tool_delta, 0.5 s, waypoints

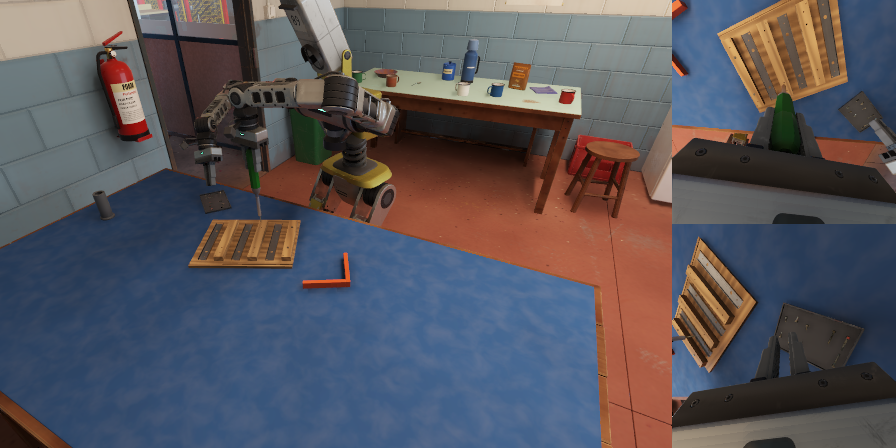R -467 643 1264, 7 86 -50, -77 37 52, 14. L -255 487 1063, 0 100 -1, -82 1 58, 28. Base. Camera 734, 0 55 84, 100 1 0

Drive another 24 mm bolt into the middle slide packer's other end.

R477555517453474549500 L500500499500500500472
